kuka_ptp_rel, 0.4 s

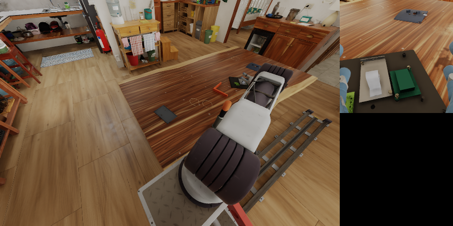R joints 76 82 50 144 33 -63, 580 -914 846, 53 -81 -23, -84 -55 1, 126, tips 19 -74 147, 18 74 147, -18 73 147, -18 -74 147. Torso joints 427. Base. Head -34 50. Camera 268 147 1393, 53 -36 -77, -56 -83 0

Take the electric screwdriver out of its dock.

PTP_REL {A1 1.37, A2 -5.80, A3 2.37, A4 -14.37, A5 -1.07, A6 14.03}
GRIP(103.2)
SET_thumb({thumb_x 0.0, thumb_y 13.1, thumb_z 0.2})
SET_index({index_x 0.0, index_y -14.0, index_z 0.4})
SET_middle({middle_x 0.0, middle_y -13.8, middle_z 0.3})
SET_ring({ring_x 0.0, ring_y 14.0, ring_z 0.4})
